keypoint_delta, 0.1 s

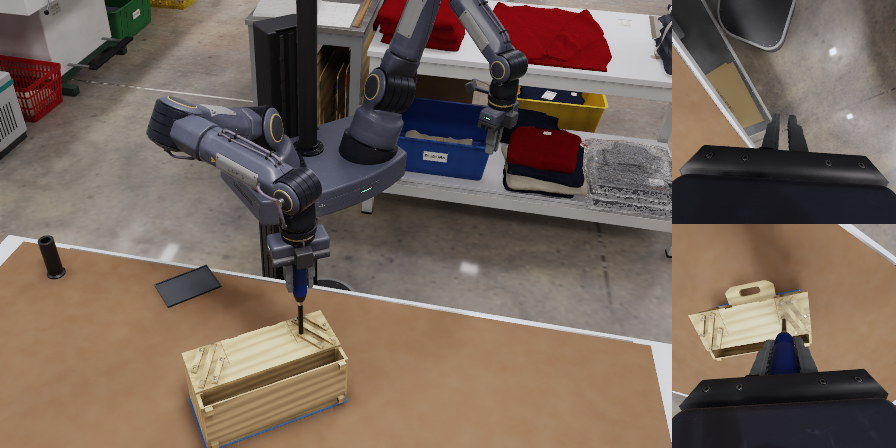R -56 885 941, 0 100 1, 95 -1 32, 30. L 418 874 1445, -1 100 0, 67 1 74, 11. Base. Camera 1186, 1 62 79, 100 -2 0

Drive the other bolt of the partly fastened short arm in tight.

R501501502528499508472500489 L500500500
